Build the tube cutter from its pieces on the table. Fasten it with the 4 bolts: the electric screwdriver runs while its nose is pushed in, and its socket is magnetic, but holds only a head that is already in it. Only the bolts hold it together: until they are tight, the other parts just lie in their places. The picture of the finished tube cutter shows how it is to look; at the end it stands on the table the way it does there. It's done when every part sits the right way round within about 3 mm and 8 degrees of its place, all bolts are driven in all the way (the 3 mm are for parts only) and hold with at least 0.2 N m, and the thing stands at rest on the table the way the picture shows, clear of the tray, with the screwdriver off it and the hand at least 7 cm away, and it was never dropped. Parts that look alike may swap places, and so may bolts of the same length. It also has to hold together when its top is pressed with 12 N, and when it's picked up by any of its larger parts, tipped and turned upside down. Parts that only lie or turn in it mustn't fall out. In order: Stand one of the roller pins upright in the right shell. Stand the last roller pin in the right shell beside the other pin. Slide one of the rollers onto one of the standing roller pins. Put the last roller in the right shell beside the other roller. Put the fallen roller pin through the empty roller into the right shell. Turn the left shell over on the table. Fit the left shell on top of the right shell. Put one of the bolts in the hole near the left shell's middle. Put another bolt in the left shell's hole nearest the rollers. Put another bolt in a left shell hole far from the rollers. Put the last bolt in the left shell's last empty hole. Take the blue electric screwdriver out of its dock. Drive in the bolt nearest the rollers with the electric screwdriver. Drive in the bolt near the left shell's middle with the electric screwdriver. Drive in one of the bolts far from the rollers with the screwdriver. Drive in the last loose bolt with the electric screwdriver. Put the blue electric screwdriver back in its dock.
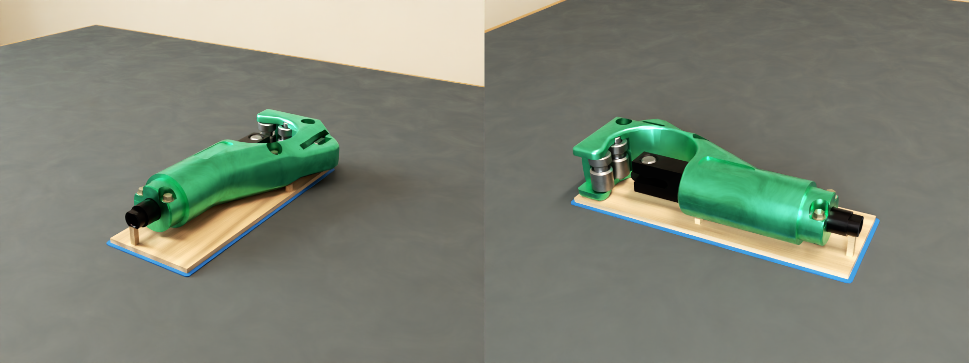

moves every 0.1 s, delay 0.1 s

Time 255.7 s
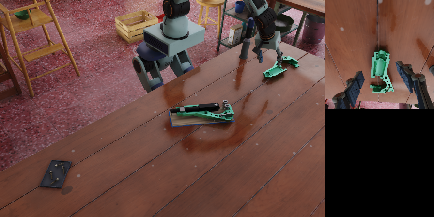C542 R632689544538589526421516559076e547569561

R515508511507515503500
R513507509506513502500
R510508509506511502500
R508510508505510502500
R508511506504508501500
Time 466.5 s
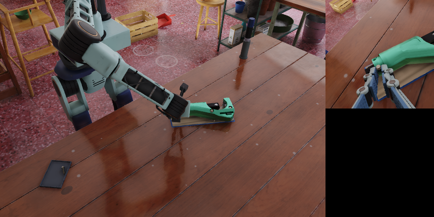C542 R517703470510571569599498488010e441598430

hold
hold
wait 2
R500501500500500500514
R500501500500500500505
hold
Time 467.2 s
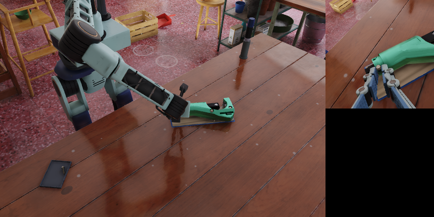C542 R517703470510571569599498488015e441599430

hold
hold
hold
hold
hold
hold
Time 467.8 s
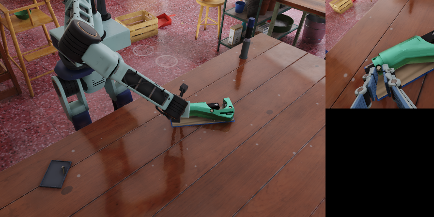C542 R517703469510571569599498488015e441599430

hold
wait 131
R500499500
R500494498
R499486494
R498477490499500500500
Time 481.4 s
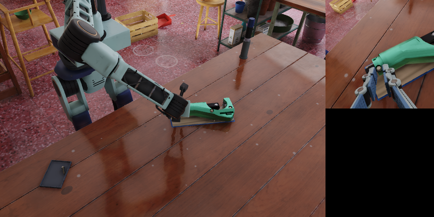C542 R517700468510572569599498488016e440597430

R496472485497499500500
R494470477493498499500
R491475468489497499510
R485488462485497499500
R481501458483496498500
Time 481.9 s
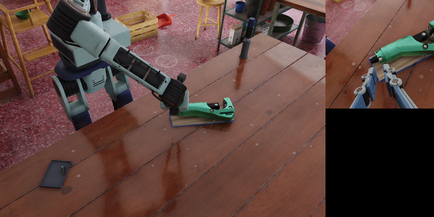C542 R512688454509582557600495492026e435581432

R476510457483496498500
R473514459484496499500
R469516461483496499500
R467516465484497498500
R464514466484497498500
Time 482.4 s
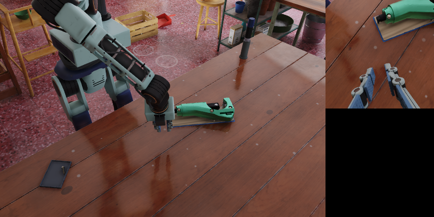C542 R497695432509595530599490502026e427571435

R462511468484497499500
R460510471484496499500
R458508474485496499500
R456505476485497499500e485479511
R455503478485497499500
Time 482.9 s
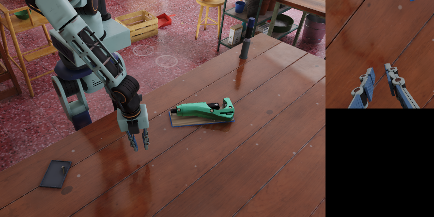C542 R475700417511599502599489511026e418561439

R454501481485497499500
R458499485486497499500
R470498492490498499500e523479515
R480501498494499500500
R485501499496499501500e556489514
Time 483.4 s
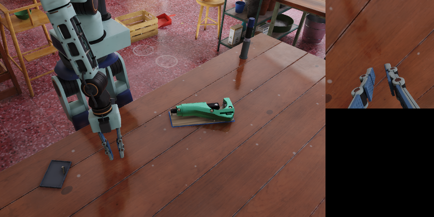C542 R457700410514598483598489518026e421551446

R487498499496499500500e557493515
R485496496495499500500e544498512
R483497495495500501500
R478497497494499500500
R465495498490498499500
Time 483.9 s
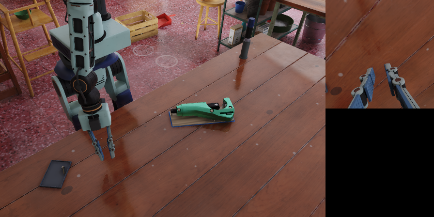C542 R447699409515595474597490521026e447548452

R453492498486497499500
R450490502484497499500
R449490506484497499500
R451492509484497499500
R454496510484497499500
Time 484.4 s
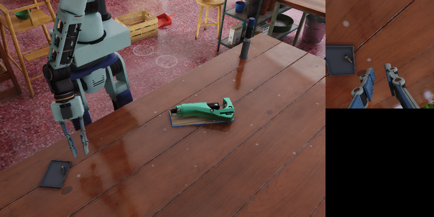C542 R421694411520584450596495529026e446556446

R460502509485497499500
R468509506487497499500
R478518500489498498500
R488522496492498498500e487547481
R496521495496499499500e506542488
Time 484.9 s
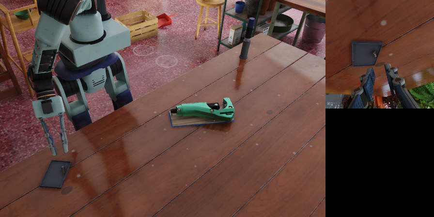C542 R406698413524571434594499533026e432573434

R502517495498500500500e515531493
R502512495e514521497
R501508498
R501503499500500500500
hold
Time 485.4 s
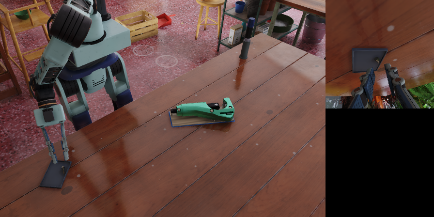C542 R407705410525569432594500534026e437588431

hold
hold
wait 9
R500502500500500500490e504505500
R500505498e508510499
R501508496e510514499
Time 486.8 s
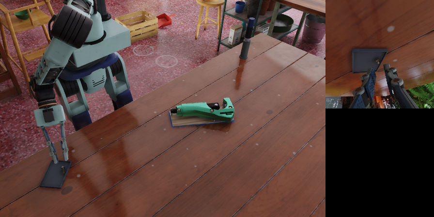C542 R407706410525569432594500534016e438590431

R501510495e510515500
R501512495
R501511496
R501509496
R501506497
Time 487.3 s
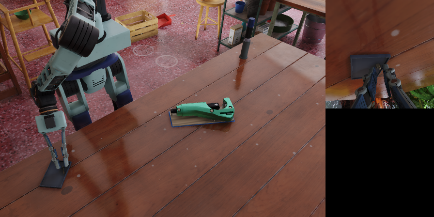C542 R407711408525569432594500534016e441596430

R500503498
R501502499
hold
hold
R501501500500500500484
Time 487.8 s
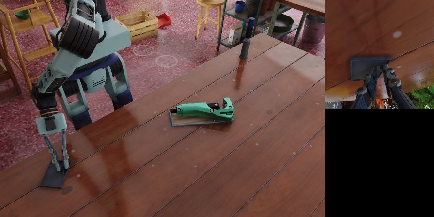C542 R407712407525569432594500534015e441597430

hold
R500500500
hold
hold
hold
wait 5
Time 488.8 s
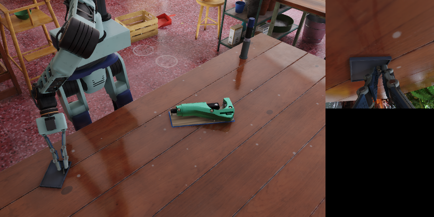C542 R407712407525569432594500534011e441597430

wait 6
R500499500
R500494500
R499488500
R499483500
R500481500
R501485500
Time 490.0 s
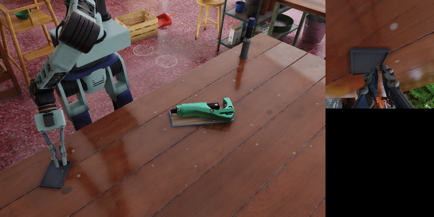C542 R407706407524569432594500534011e442591431

R499489500
hold
hold
R500500500
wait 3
B500502500
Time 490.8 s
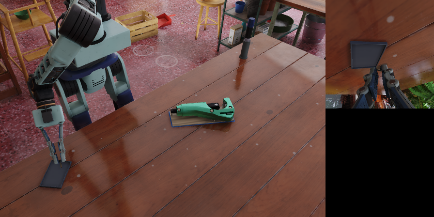C542 R407703407525569432594500534011e442588432

B500505500
B500508500
B500511500
B500514500
B500518500
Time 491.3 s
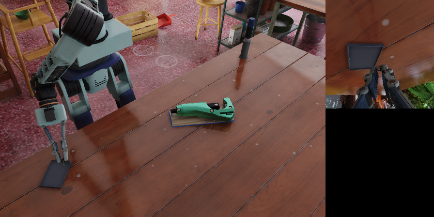C542 R409703409525569432594500534011e445588434

B500521500
B500523500
B500526500
B500529500
B500531500
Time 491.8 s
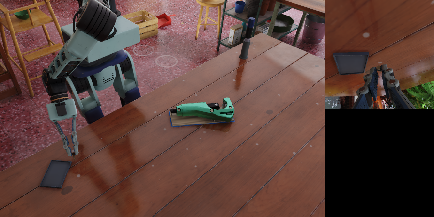C542 R418703417525569432594500534011e454588442

B500532501
B500534501
B500536500
B500538500
B500538500
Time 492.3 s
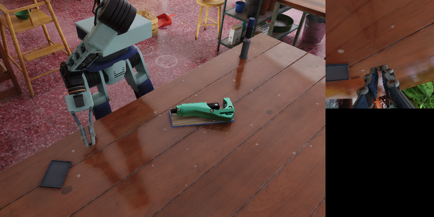C542 R432703429525569432594500534011e467588453

B500538500
B500539500
B500540500
B500539500
B500539501
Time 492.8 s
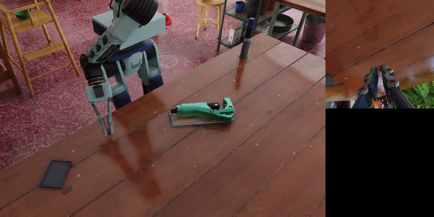C542 R449703444525569432594500534011e486588470

B500539501
B500538500
B500536500
B500534500
B500532500
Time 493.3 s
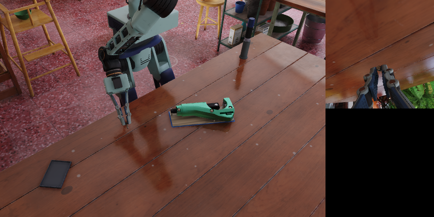C542 R464703456525569432594500534011e499588481

B500531500
B500528500
B500526500
B500523500
B499520500
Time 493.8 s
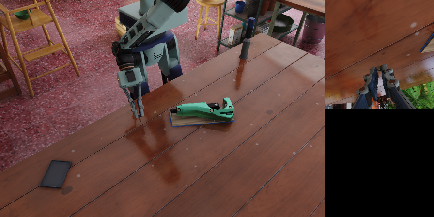C542 R477703468525569432594500534011e513588493

B499518500
B500515500
B501511501
B500508501
B500505500
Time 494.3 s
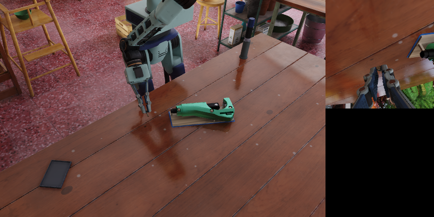C542 R483703473525569432594500534011e519588498

hold
hold
hold
hold
hold
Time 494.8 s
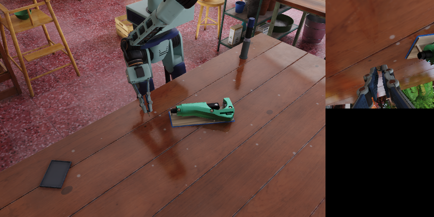C542 R483703474525569432594500534011e519588498

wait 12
R503498501501502499500
R505497502502504497500
R507496503503506495500
R508495502505508494500
R508494502506510492500
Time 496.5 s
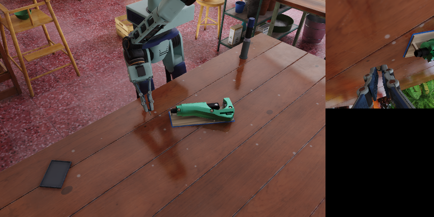C542 R486701474524570433596494528011e520583500

R508494503507512491500
R508495503507513491500
R509495503508513490500
R508495503508513490500
R508495502508514490500
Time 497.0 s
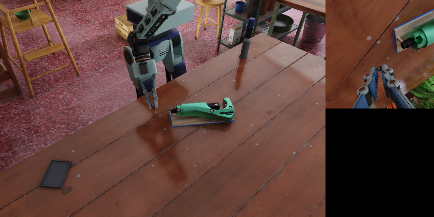C542 R490699476521575437597477506011e520573503

R508495503507514490500
R508494503507514490500
R508494503508513490500
R508495503508513490500
R508495503507513490500
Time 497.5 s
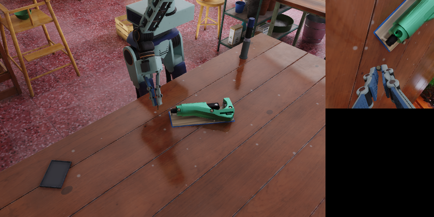C542 R494696477520579442589461477011e517562508

R508495503507513490500
R508496503508513490500
R508496503508514490500
R509496503507513490500
R508496503507513490500
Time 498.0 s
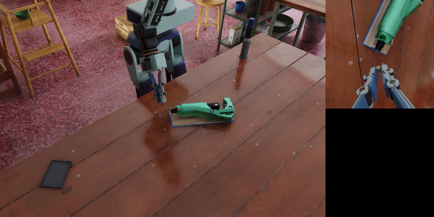C542 R499693479521583449569450447011e512551513

R507496502508513490500
R508496502508513490500
R508496502507513490500
R507496502507514490500
R507496502508514490500
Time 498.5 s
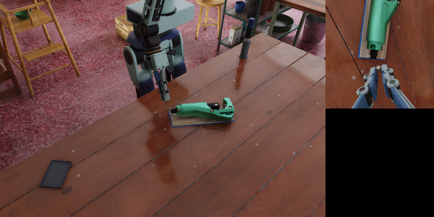C542 R503691481525586455543448426011e505545517

R507496502508513490500
R507497503507513490500
R507498503507513490500
R507498502508513490500
R506498502508513490500
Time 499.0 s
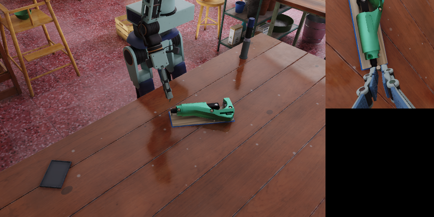C542 R506690482529587459516454413011e500543519

R506499503507514489500
R507499502507514489500
R507499502507513490500
R505499502508513490500
R505500502508514490500e482502501
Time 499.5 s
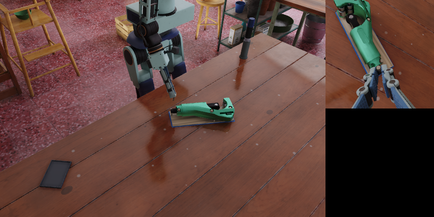C542 R510689483537586463482468407011e490542521

R505501502507513490500
R505502502507513490500
R505503501507513490500
R503504501507512491500
R502504500506511491500
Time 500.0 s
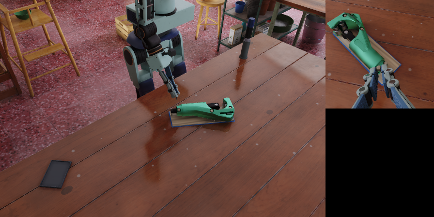C542 R513690484543583465454487412011e483544520

R501504500505510492500
R501505500504508494500
R500508500503506496500
R500511501502503498500
R500512501
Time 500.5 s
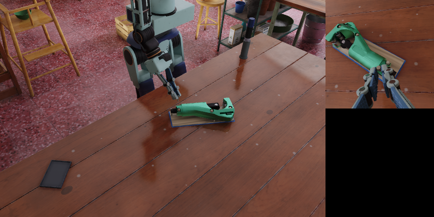C542 R513693484547581465441499419011e478548517

R501509500500501500500
R500505500
hold
R500500500
hold
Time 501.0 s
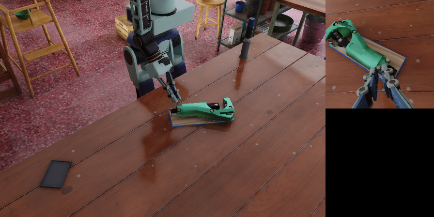C542 R513697484547581465440500420011e478552514

hold
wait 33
R500502499499500500500
R500504498498500501500
R500505498
R500505500
